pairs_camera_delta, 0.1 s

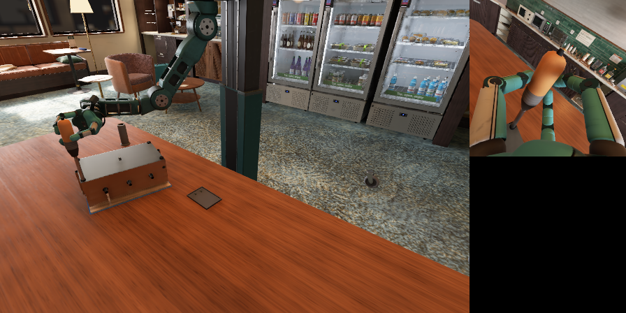R -521 -61 768, -15 53 -84, -99 -8 13, 29, tips 0 -34 152, 15 9 148, -15 9 148. Base. Camera 616, 1 -87 -50

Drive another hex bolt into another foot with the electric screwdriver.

position x=+1 y=+1 z=+0 rotation rx=+0.7 ry=+0.1 rz=-0.2 grip=-15 thumb thumb_x=+0 thumb_y=+27 thumb_z=-11 index index_x=-10 index_y=-10 index_z=-6 middle middle_x=+10 middle_y=-11 middle_z=-6 | base forward=+0 left=+0 turn_left=+0.0
